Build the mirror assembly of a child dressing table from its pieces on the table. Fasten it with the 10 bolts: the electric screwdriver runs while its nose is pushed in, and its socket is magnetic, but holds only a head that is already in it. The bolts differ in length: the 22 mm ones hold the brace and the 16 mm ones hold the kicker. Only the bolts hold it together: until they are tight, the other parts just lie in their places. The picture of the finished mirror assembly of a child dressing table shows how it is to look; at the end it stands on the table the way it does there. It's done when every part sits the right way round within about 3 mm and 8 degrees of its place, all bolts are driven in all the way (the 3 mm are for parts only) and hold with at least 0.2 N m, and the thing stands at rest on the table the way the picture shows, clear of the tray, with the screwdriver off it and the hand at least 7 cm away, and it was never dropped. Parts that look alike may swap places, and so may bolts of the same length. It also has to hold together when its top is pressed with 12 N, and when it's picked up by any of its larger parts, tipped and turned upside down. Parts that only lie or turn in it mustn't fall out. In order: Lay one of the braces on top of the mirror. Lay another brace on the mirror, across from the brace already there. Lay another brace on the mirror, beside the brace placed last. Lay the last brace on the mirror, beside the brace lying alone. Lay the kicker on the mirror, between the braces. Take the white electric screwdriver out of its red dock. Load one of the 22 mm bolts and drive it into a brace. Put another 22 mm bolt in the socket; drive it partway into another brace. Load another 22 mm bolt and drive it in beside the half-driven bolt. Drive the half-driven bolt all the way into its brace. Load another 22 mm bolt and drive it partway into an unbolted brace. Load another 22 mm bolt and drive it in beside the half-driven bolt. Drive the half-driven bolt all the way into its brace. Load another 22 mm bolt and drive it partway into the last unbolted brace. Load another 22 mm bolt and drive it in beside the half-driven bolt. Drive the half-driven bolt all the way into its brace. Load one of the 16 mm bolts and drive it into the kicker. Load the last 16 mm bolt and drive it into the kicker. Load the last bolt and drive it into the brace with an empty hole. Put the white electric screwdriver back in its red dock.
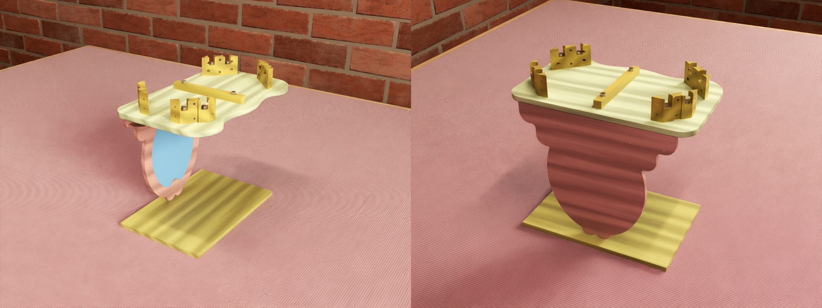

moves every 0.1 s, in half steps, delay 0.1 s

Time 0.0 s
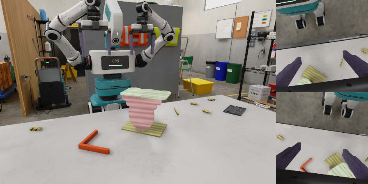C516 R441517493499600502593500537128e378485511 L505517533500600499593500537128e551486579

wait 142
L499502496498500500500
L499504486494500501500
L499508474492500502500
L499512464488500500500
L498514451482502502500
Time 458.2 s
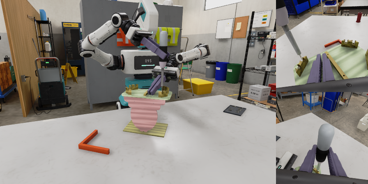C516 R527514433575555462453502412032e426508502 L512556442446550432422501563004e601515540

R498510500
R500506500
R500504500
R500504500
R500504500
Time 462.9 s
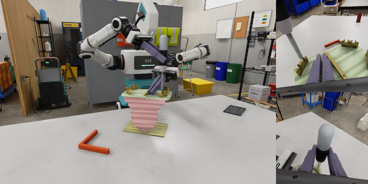C516 R528518433575555462453502412032e424510502 L512556442446550432422501563004e601515540

R498510500
R498506500
R500504500
R500504500
R500502498
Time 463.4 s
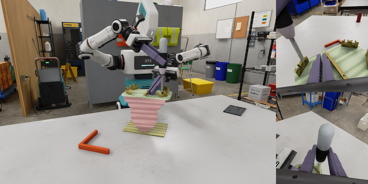C516 R527520433575555462453502412032e423511502 L512556442446550432422501563004e601515540

hold
R500502500
R500500502
R498500502
R498500500
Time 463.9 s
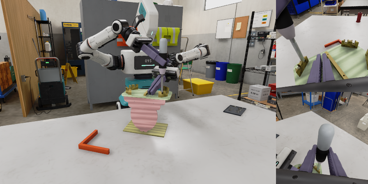C516 R527521433575555462453502412032e423511502 L512556442446550432422501563004e601515540

R498500498
hold
hold
hold
R500500500
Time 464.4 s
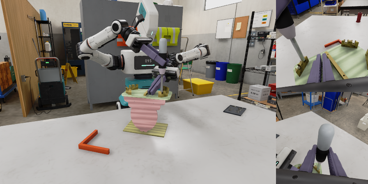C516 R527521433575554462453502412032e423512502 L512556442446550432422501563004e601515540

hold
hold
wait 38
R500498500
R500494500
R500492500
